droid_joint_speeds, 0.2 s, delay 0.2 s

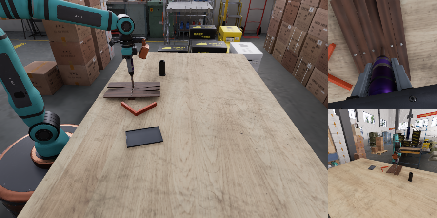R joints -13 -8 114 0 73 20, 552 111 144, 1 1 -100, 13 99 1, 33. Base. Camera 601 -898 572, 10 81 -58, 99 -14 -1

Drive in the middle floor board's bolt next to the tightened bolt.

[0.00, 0.00, 0.00, 0.00, 0.00, 0.00, 1.00, 0.000, 0.000, 0.00]
